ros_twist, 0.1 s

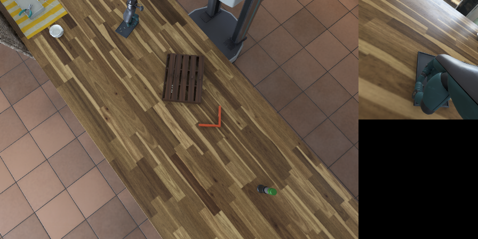R 594 -162 21, -23 17 -96, 97 -7 -24, 0, tips 18 42 103, 20 54 102, 7 33 76, -8 29 69, -18 30 61. Base. Camera 926 781 1434, -11 -17 -98, -79 61 -2

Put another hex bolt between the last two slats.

twist: {linear: {x: 0.044, y: 0.180, z: 0.039}, angular: {x: -0.04, y: -0.04, z: -0.22}}
gripper: {position: 0.000}
thumb: {thumb_x: 0.000, thumb_y: 0.000, thumb_z: 0.000}
index: {index_x: 0.000, index_y: 0.000, index_z: 0.000}
middle: {middle_x: 0.000, middle_y: 0.000, middle_z: 0.000}
ring: {ring_x: 0.000, ring_y: 0.000, ring_z: 0.000}
little: {little_x: 0.000, little_y: 0.000, little_z: 0.000}
cmd_vel: {linear: {x: 0.000, y: 0.000}, angular: {z: 0.00}}
